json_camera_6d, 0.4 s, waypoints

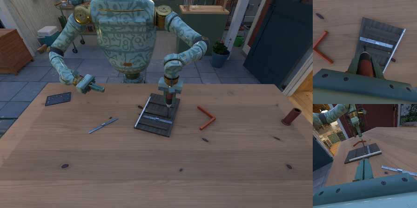R -307 -81 863, 94 34 -4, -29 72 -64, 2. L 67 -20 798, -1 72 69, -96 -20 19, 32. Base. Camera 690, 1 -72 -69
{"right": {"position": [-0.307, -0.081, 0.863], "rotation": [0.193, -0.606, -0.771, -0.287, 0.717, -0.635], "gripper": 0.002}, "left": {"position": [0.067, -0.020, 0.798], "rotation": [-0.272, 0.662, -0.698, -0.962, -0.196, 0.188], "gripper": 0.032}, "base": [0.000, 0.000, 0.000]}

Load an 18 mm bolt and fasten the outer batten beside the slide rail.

{"right": {"position": [-0.275, -0.084, 0.856], "rotation": [0.102, -0.697, -0.709, -0.276, 0.665, -0.694], "gripper": 0.000}, "left": {"position": [0.067, -0.016, 0.803], "rotation": [-0.273, 0.664, -0.696, -0.962, -0.200, 0.186], "gripper": 0.022}, "base": [0.000, 0.000, 0.000]}
